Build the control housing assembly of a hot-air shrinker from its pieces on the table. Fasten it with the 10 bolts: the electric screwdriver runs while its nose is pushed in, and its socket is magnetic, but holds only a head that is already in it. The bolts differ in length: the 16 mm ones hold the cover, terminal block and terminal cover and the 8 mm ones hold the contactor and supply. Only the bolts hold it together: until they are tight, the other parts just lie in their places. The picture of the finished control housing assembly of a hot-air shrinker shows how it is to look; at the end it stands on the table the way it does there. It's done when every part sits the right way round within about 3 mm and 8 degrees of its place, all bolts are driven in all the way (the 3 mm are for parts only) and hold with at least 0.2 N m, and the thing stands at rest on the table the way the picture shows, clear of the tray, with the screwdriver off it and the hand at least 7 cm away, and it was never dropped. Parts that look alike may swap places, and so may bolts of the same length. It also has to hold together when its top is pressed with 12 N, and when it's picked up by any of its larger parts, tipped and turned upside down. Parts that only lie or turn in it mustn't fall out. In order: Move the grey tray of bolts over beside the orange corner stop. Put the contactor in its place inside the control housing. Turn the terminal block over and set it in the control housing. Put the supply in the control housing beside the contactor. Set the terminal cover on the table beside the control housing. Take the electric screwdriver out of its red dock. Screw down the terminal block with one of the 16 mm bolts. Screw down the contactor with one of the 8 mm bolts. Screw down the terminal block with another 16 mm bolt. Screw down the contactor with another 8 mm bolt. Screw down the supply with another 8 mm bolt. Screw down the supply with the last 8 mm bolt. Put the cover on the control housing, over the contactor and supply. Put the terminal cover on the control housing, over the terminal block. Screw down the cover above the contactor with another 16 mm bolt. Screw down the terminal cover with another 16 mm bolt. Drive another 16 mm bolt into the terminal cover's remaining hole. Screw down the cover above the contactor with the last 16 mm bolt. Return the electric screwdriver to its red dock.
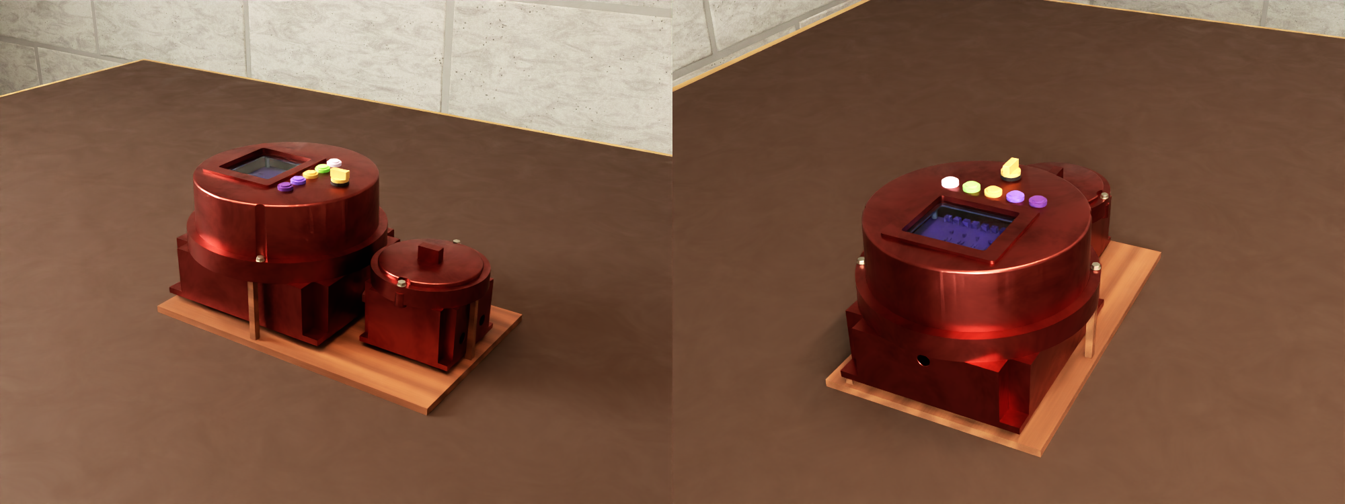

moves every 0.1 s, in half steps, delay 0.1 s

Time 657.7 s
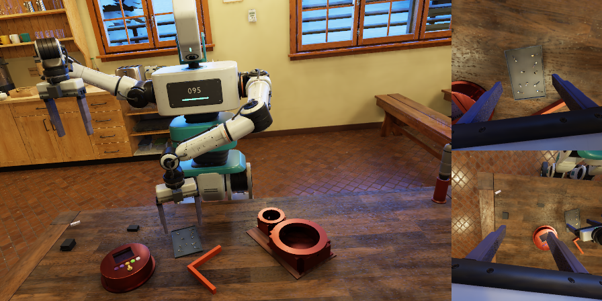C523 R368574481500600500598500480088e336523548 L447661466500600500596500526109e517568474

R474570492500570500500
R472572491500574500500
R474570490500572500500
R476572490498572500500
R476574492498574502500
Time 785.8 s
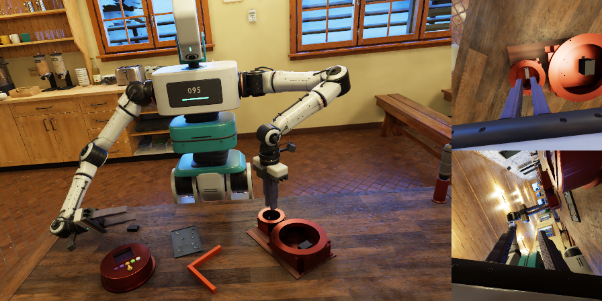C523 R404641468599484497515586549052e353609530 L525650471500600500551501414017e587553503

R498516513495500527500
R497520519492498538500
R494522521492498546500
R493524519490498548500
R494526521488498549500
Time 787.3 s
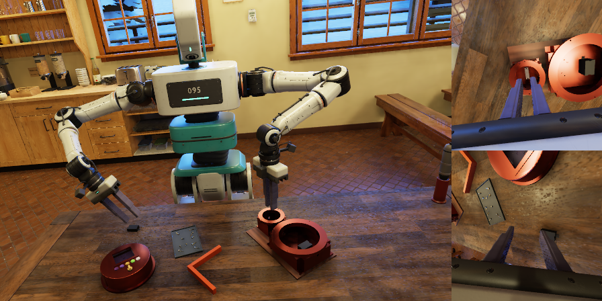C523 R397658484545589499413544524056e330575545 L525650471500600500551501414017e587553502

R481516520499490549500
R483514517498490547500
R484510515499490541500
R488508510499494529500
R493504505499496516500
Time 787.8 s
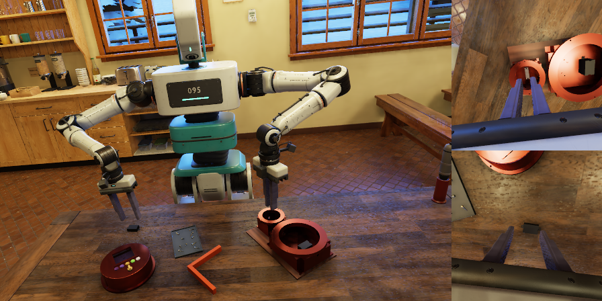C523 R392662489505600500401505514056e334584538 L525650471500600500551501414017e587553502

hold
R500500502500500502500
hold
hold
hold
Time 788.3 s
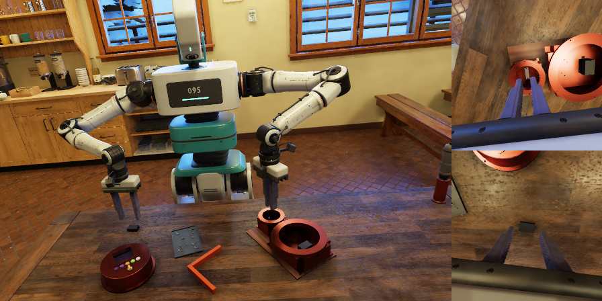C523 R392662489500600500401500514056e335585537 L525650471500600500551501414017e587553503

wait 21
R500502500
R500508500
R500516500
R500528500
R502536502
R502536500
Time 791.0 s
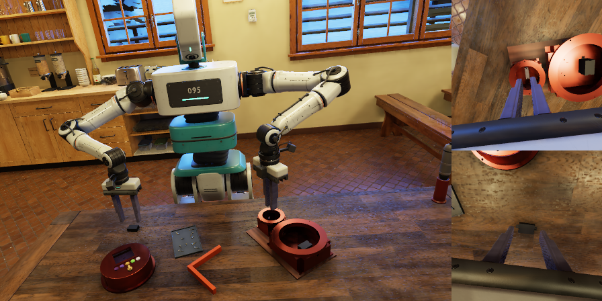C523 R392667489500600500401500514056e336587538 L525650471500600500551501414017e587553503

R500534500
R500528500
R500520500
R500510500
R500504500
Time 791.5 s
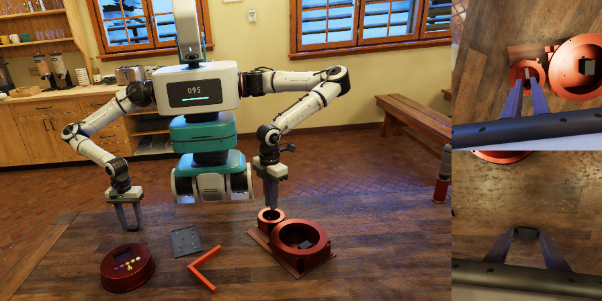C523 R392675489500600500401500513056e337590538 L525650471500600500551501414017e587553503

R500502500502500500500
hold
hold
R500500500498500500460
R500500500498500500460
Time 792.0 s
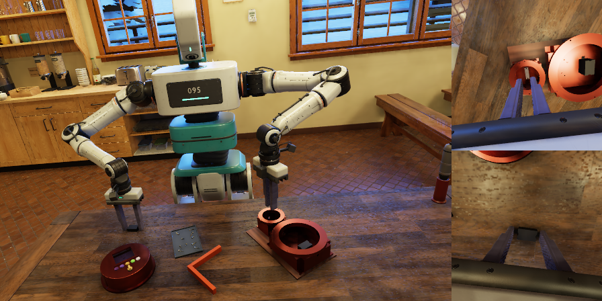C523 R392675489500600501401500513056e337590538 L525650471500600500551501414017e587553503

R500500500500500500460
hold
R500500500
R500500500500500500460
R500500500500500500490
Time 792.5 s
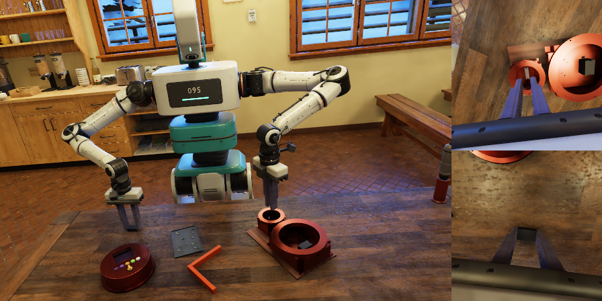C523 R392675489500600500401500513040e337590538 L525650471500600500551501414017e587553503

R500500500500500500490
R500500500500500500490
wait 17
L500498500
R500496500 L500492498
R500492500 L500482498
R498482500 L500470500
R498472500 L500460500
R500462500 L500462500
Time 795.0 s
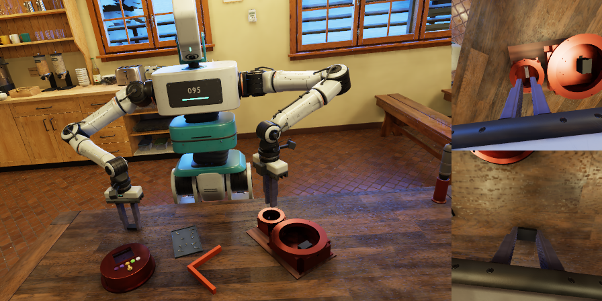C523 R391672489500600500401500513040e336588538 L525645471500600500551500414017e588551504

R500458500 L500474500
R500466500 L500486500
R500478500
hold
R500498500
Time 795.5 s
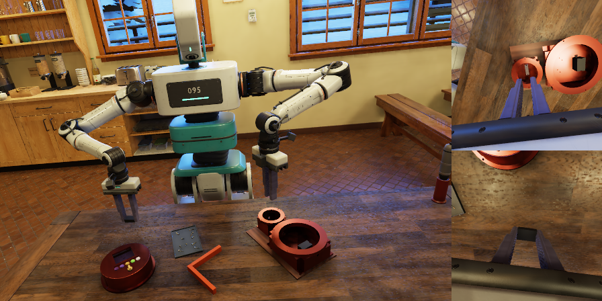C523 R392664489500600500401500513040e335586538 L525640471500600500551501414017e588550505

hold
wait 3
R500494502 L498496498 B499500497
R497494505 L493496497500502500500e493490493 B497500490
R488498510500504500500 L486498492500504500500 B493500480
R481500518500508500500 L478498488500506500500 B490500470
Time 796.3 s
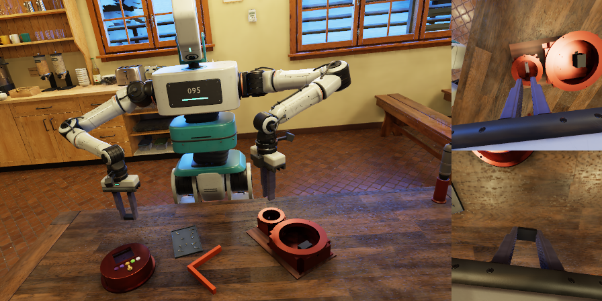C523 R388663494500600501402500518040e333584544 L520640470500600501547501412017e585548501

R480500524500508500500 L471498487500508500500 B487500461
R482500525500508500500 L471500487500508500500 B484501453
R482500524500508500500 L472500489500508500500 B482501445
R484500523500508500500 L472500491500508500500 B480501438
R486500523500506500500 L475500494500508500500 B478502432
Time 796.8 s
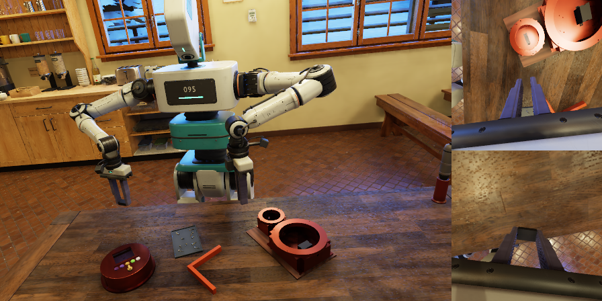C523 R373663526500600500410500543040e331577586 L494640468500600501522501402017e563548483

R489500520500506500500 L477500496498506500500 B476502427
R493500519 L481500497498504500500 B475502424
R495500515500504500500 L486500499500504500500 B474502422
R495500509 L490498500 B474502421
R499500506 L494498501 B475502421
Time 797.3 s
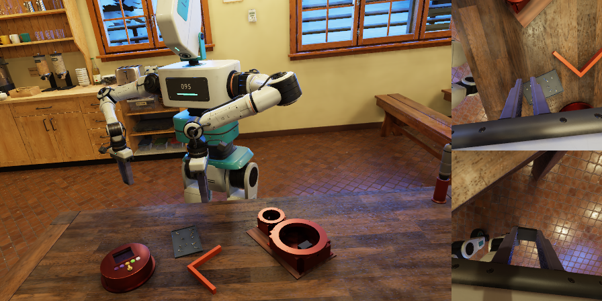C523 R367663573500600500429500571040e346572641 L462640478501600501488501401017e533548471

R500500502 L498500500 B475501423
R499500496 L502502500 B476501427
R501500492500498500500 L508500499500498502500 B477502431
R502498487 L513500496 B479502436
R501498484502496500500 L517500491500496500500 B481501442
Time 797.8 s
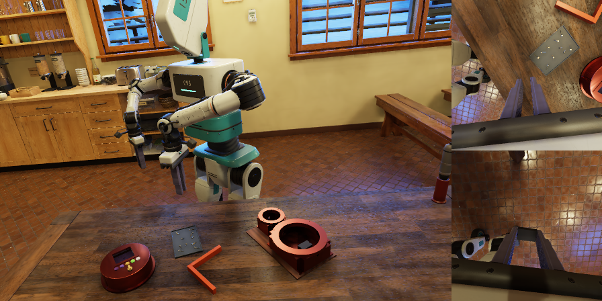C523 R377663614500600500452500588040e373573683 L441640496500600501461501408017e508548469

R497500480502494500500 L517500491500494500500 B484500449
R496502478500494500500 L521500490500494500500 B487500458
R495500474500494500500e491518481 L524500488500494500500 B489501467
R495500470500492500500 L528502487500492500500 B492501476
R494500468500492502500 L530502487500492500500 B495500486
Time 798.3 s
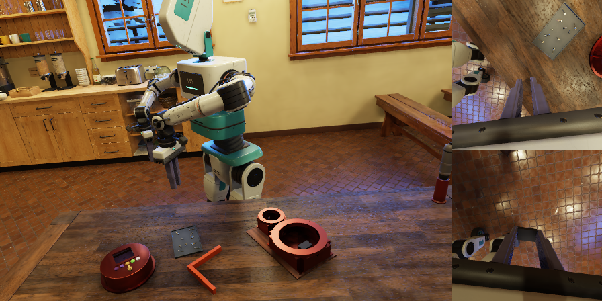C523 R383663625501600500458500591040e390579698 L438640503500600501454501411017e501548469

R494500468500492502500 L530502487500492500500 B497499495
R495500470500492500500 L526500487500492500500 B492500500
R496500478500494500500 L521500490500494500500 B480500501
R500498490 L515498495500496500500 B466500500
R504502497 L510502500 B455500500
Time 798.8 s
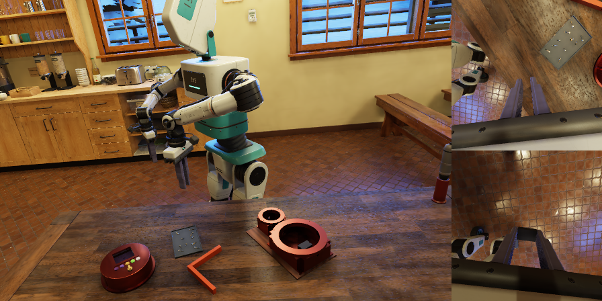C523 R389663624500600501454500589040e395585698 L451640505500600501459501409017e515549473

R502504500 B447500500
B441500500
R500500500500498500500 B438500500
B438500500
B441500500
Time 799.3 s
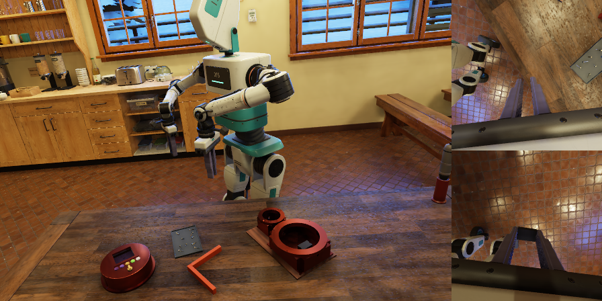C523 R416664642500600500453500588040e422585716 L478640523500600501459501409017e542550491

B446500500
B454500500
B463500500
B475500500
B488500500
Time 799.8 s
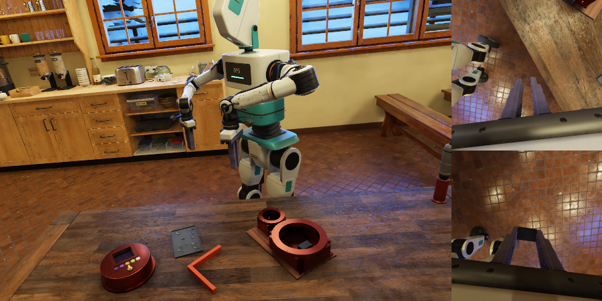C523 R436663655500600500453500588040e442585729 L498640536500600501459501409017e562550504

R498496498 L500496498 B497500503
R497496492 L503496495500498500500 B501500510
R497498484500496498500 L513498494500496500500 B501500520
R498500476500492500500 L525500492500494500500 B500500530
R499500470500492500500 L530500489500492500500e533498502 B499500539
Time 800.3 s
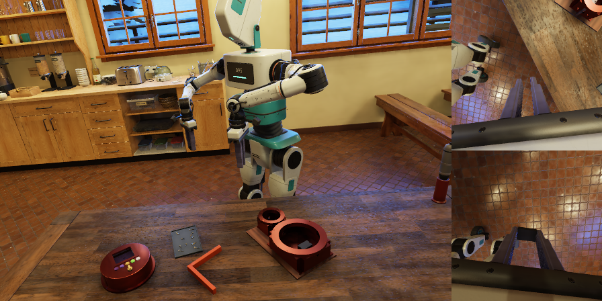C523 R435663646501600500445500584040e436587721 L507640533500600501467500406017e574550506

R499500470500492500500 L531500490500492500500 B499500547
R501498471500492502500 L529500493500492500500 B499500555
R501498471500494502500 L530500495500492500500 B500500562
R504500475500494500500 L528500497500492500500 B500500568
R504500479500494500500 L522502498500494498500 B500500573
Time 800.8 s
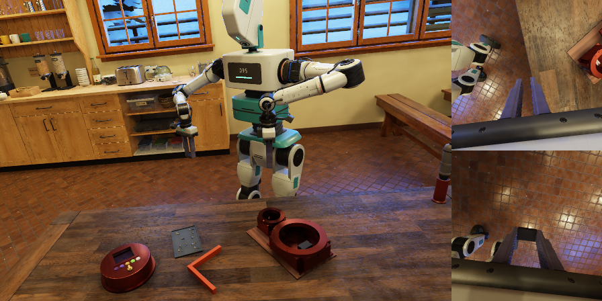C523 R437663615500600501424500565040e420592688 L539640528499600500496500400017e611551520

R505500483500494500500 L518502501500496498500 B500500576
R503500485 L514500501500496500500 B500500578
R502500489500498500500 L510500500 B500500579
R503500495 L506500501 B500500579
B500500577
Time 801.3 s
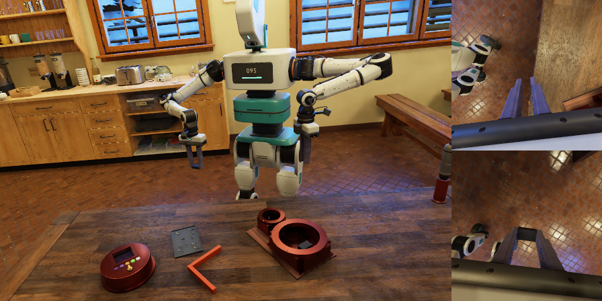C523 R451663582500600501407500536040e412594647 L576640533499600500529500404017e647552549

R498500502 L498500500 B500500574
R497498505498502500500 L494500499 B500500570
R493498507 L491500495502502500500 B500500565
R490500510500504500500 L486498492502504500500 B500500559
R488500512 L482500491500506500500 B500500552
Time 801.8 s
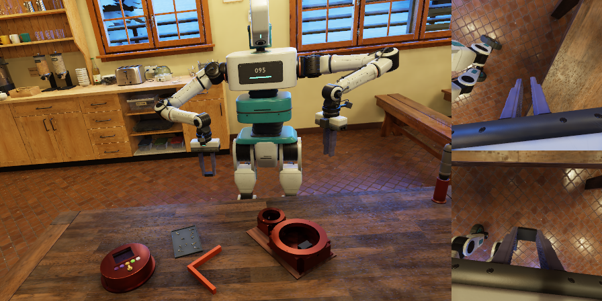C523 R467663562500600500401499513040e414593615 L600640545499600501551501414017e665551577

R484500515500506498500 L482500489500506500500 B500500544
R483500517500508498500 L479500485500506500500 B500500535
R479500520500508500500 L475500484500506500500 B500500526
R477502520500508500500 L475500482500508498500 B500500516
R475502521500508500500 L473500483500510500500
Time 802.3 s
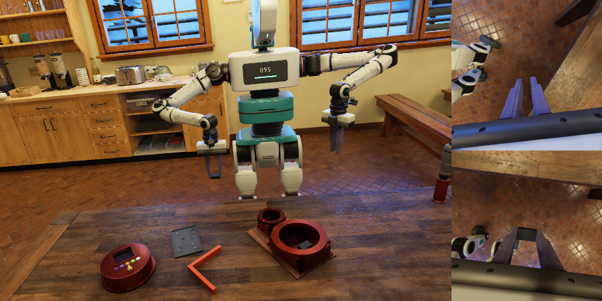C523 R471663558500600500400500507040e413589605 L605640548500600501556501417017e667550585

R477500520500508500500 L473500483500508500500
R483500517500506500500 L479498485500506500500
R492498510 L488498492
R496498503 L497500496
R498500500
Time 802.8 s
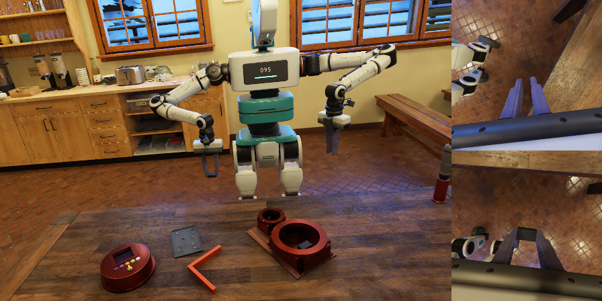C523 R468663562500600500401500511040e410585609 L601640545500600501552501415017e664549580

L500500500
R500500500500502500500
hold
R498506502 L498506500500502500500
R500500500 L500500500500500500500
hold
